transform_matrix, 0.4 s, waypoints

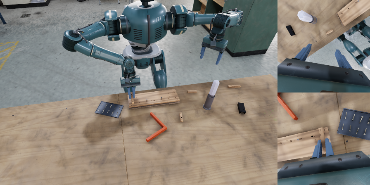R 399 -150 59, 31 0 -95, 0 -100 0, 12. L 391 290 261, 0 0 -100, -77 -64 0, 80. Base. Camera 1138 -212 819, -70 10 -70, 16 99 -2
right matrix: 0.951 -0.001 0.310 0.399 -0.003 -1.000 0.004 -0.150 0.310 -0.004 -0.951 0.059; gripper: 0.012
left matrix: 0.642 -0.767 -0.004 0.391 -0.767 -0.642 0.004 0.290 -0.006 0.000 -1.000 0.261; gripper: 0.080
base: 0.000 0.000 0.000

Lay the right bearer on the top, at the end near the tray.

right matrix: 0.951 -0.002 0.310 0.398 -0.003 -1.000 0.003 -0.154 0.310 -0.003 -0.951 0.055; gripper: 0.000
left matrix: 0.642 -0.767 -0.004 0.392 -0.767 -0.642 0.005 0.290 -0.006 0.000 -1.000 0.261
